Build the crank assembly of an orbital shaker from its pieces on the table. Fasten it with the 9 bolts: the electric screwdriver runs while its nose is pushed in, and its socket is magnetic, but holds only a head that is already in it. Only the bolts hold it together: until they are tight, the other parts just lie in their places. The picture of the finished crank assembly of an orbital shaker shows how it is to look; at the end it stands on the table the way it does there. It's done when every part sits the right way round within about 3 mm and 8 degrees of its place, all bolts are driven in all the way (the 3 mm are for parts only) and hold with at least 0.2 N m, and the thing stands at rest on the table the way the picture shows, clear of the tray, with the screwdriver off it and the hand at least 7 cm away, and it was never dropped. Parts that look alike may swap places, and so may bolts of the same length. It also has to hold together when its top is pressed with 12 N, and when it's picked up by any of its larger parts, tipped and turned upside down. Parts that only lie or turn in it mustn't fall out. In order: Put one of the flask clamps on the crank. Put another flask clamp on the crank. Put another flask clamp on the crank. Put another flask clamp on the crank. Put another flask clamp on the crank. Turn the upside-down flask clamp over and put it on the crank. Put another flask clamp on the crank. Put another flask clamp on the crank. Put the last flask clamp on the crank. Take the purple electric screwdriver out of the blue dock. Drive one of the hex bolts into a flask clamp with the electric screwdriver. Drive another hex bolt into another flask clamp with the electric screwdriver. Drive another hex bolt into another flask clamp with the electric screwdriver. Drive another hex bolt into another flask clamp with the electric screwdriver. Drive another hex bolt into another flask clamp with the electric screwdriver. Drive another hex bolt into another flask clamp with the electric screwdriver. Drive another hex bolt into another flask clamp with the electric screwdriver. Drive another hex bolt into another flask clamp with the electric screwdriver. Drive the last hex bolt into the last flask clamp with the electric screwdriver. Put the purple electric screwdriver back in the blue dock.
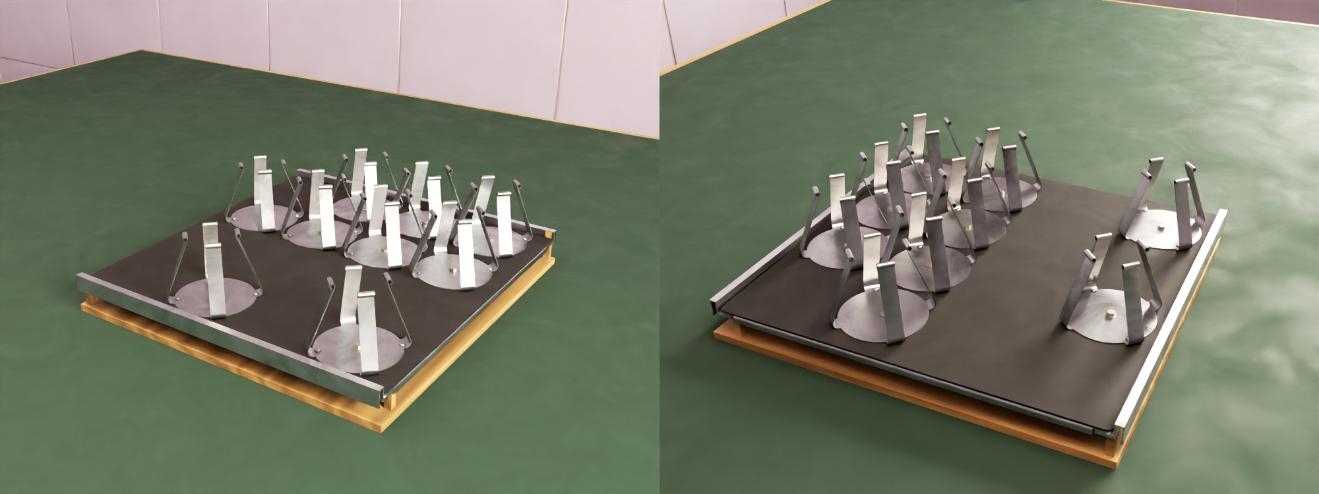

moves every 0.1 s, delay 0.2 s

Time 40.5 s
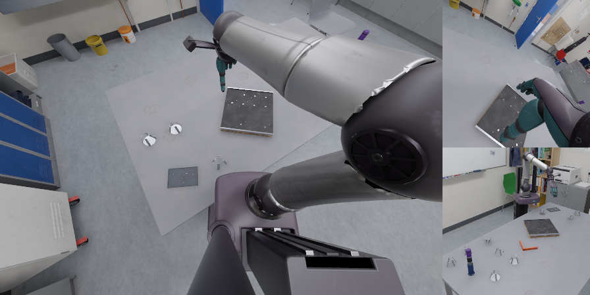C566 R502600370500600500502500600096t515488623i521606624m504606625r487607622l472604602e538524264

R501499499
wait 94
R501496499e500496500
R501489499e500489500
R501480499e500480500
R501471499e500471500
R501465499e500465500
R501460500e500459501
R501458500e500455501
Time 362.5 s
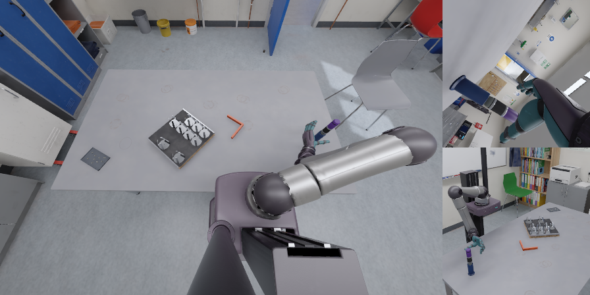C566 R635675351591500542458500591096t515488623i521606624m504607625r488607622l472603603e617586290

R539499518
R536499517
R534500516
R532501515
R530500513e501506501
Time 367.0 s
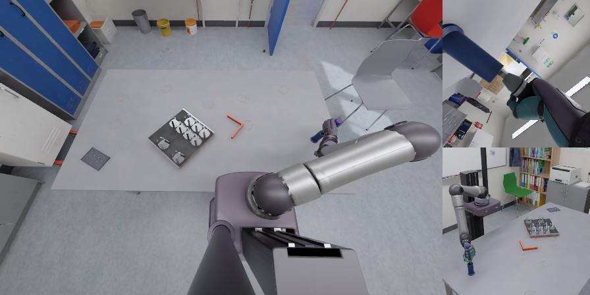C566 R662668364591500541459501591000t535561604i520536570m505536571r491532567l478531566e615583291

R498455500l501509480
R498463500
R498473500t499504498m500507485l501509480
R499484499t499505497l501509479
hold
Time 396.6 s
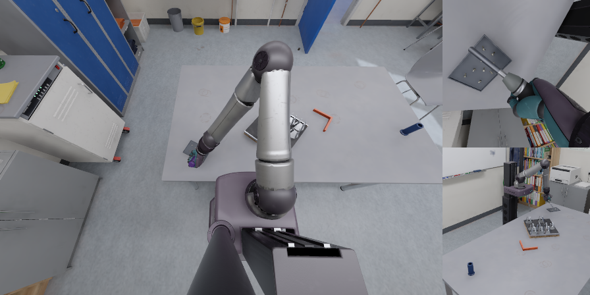C566 R454686320411543514532581451000t536565603i520536570m505535570r491531565l479530564e532563337

R477510511504522499500e538591534
R469512518506531500500e515597529
R464513523508537499500
R465515525508540499500
R469517523508539498500e456564505
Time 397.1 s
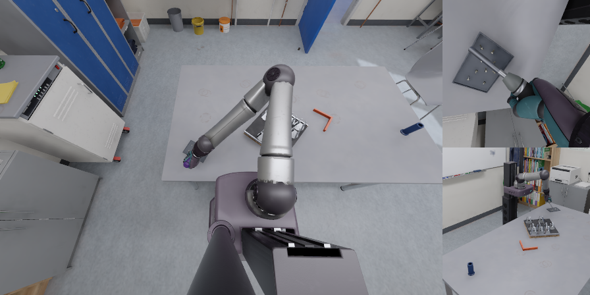C566 R447690324416544533523582448000t536565602i520536570m505535570r491531565l479530563e546590348

R476518520507533498500
R485520515505524498500r499511489
R493518510503515499500t497509494
R498515505
R501510502
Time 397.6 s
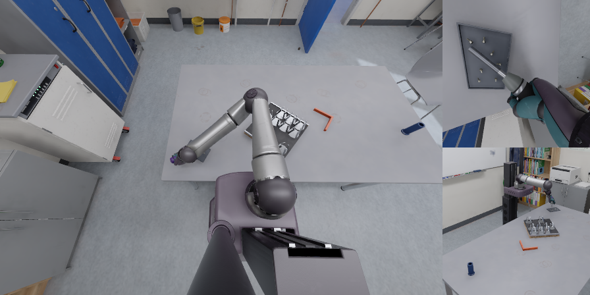C566 R437695335443540572500587451000t536565602i520536570m505535570r491531565l479529563e532614351

hold
hold
hold
R501499499
hold
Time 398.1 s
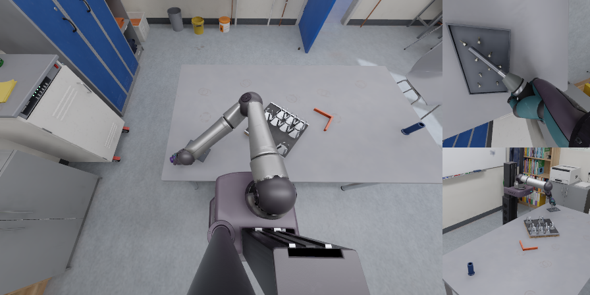C566 R436700337448539576496588453000t536565602i520536570m505535570r491531565l479529563e529618351

Rt498509493
hold
hold
hold
Rt498508495i502508485
hold
Rr499510488
hold
hold
hold
hold
Rt498508495
hold
hold
hold
hold
hold
Ri501508485
hold
hold
Rt498507495
hold
hold
Rt498507496
hold
hold
hold
Rr499511489
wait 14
R501499499
R503501499
R504503500
R505505501
R505505502
R506503502i502508485
R507501503
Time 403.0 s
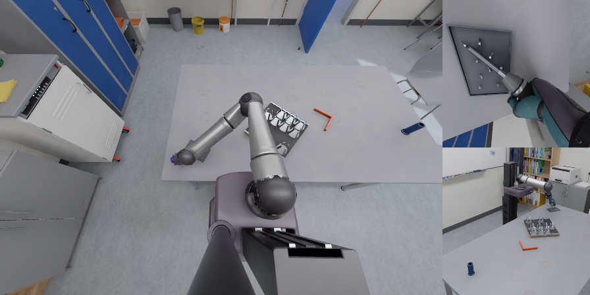C566 R437701337448539576497588453000t536565602i520536570m505535570r491531565l479529563e530618351

R509500505
R509500508499502501500
R508499512499507501500
R504499516499511501500e505508500
R501499518499515502500
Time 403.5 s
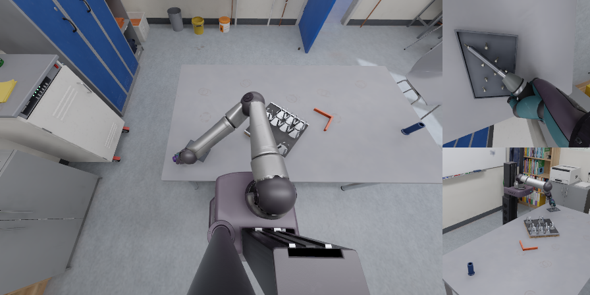C566 R440702339449539576497588453000t536565602i520536570m505535570r491531565l479530563e532617351

R500499520500516501500
R501498520500517501500
R502499521500518501500
R503499522500518502500
R504498522500518501500e497509499
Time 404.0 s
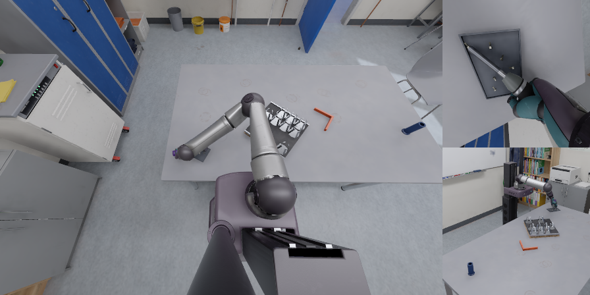C566 R441701347464540584489588454000t536565602i520536570m505535570r491531565l479529563e531619351

R506498521500518501500
R507499519500517501500
R509499516500515501500
R509499511500512501500t498508495
R509500505
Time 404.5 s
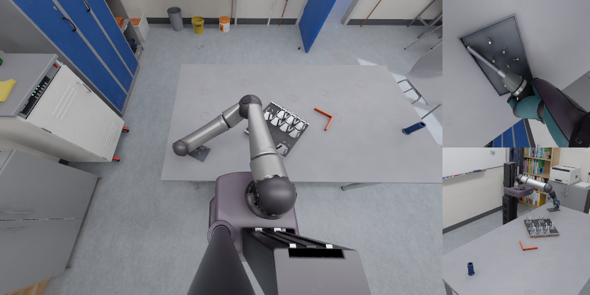C566 R444700356486540591477588458000t536565602i520536570m505535570r491531565l479529563e530621350

R507499501
R506500499
R504500499498499502500
R502500498494497503500e515503500
R501501497489495504500
